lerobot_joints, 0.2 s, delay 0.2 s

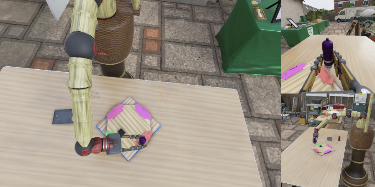R joints -3 82 13 41 69 81 43, 740 298 166, -19 91 -36, 98 21 0, 34. Torso joints 402. Base. Camera 858 241 959, -45 4 -89, -7 99 8
{"j1.pos": -3.3, "j2.pos": 82.4, "j3.pos": 12.9, "j4.pos": 41.2, "j5.pos": 69.4, "j6.pos": 80.5, "j7.pos": 43.1, "grip.pos": 25, "t1.pos": 401.9, "forward.pos": 0.0, "left.pos": 0.0, "turn_left.pos": 0.0}

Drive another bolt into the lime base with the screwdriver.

{"j1.pos": -3.2, "j2.pos": 83.2, "j3.pos": 12.5, "j4.pos": 40.4, "j5.pos": 69.4, "j6.pos": 80.6, "j7.pos": 43.3, "grip.pos": 16, "t1.pos": 402.0, "forward.pos": 0.0, "left.pos": 0.0, "turn_left.pos": 0.0}
